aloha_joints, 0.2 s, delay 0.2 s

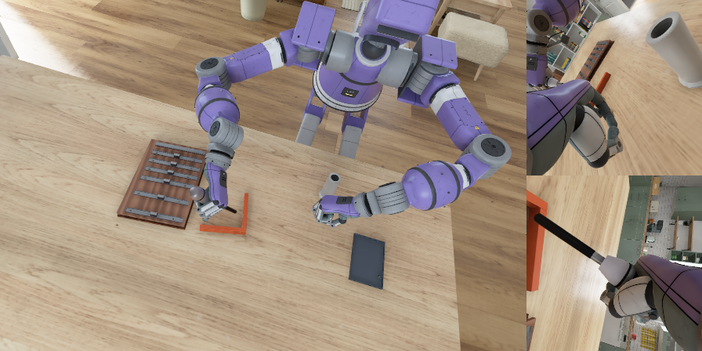R joints 91 57 -51 96 37 -48 -27, 698 -336 135, 63 -53 -57, 65 76 0, 0, tips 35 64 102, 20 38 68, 6 37 67, -9 33 62. L joints 123 34 -98 90 115 -43 -64, 562 -3 53, 27 -13 -96, 20 98 -8, 0, tips 18 -41 106, 20 -53 108, 6 -45 62, -10 -43 55. Torso joints 290. Base. Camera 1077 -156 902, -59 -5 -81, -26 96 13
[2.147, 0.593, -1.715, 1.575, 2.006, -0.742, -1.112, 0.00, 0.018, -0.041, 0.106, 0.020, -0.053, 0.108, 0.006, -0.045, 0.062, -0.010, -0.043, 0.055, 1.597, 0.992, -0.884, 1.678, 0.650, -0.836, -0.474, 0.00, 0.035, 0.064, 0.102, 0.020, 0.038, 0.068, 0.006, 0.037, 0.067, -0.009, 0.033, 0.062, 0.290, 0.000, 0.000, 0.000]

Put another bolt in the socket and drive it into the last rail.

[2.051, 0.446, -1.678, 1.465, 1.953, -0.705, -1.289, 0.00, 0.018, -0.044, 0.104, 0.020, -0.050, 0.106, 0.007, -0.044, 0.063, -0.010, -0.043, 0.055, 1.709, 0.812, -0.953, 1.457, 1.033, -0.843, -0.721, 0.00, 0.035, 0.066, 0.101, 0.022, 0.046, 0.057, 0.005, 0.044, 0.060, -0.010, 0.042, 0.054, 0.292, 0.000, 0.000, 0.000]
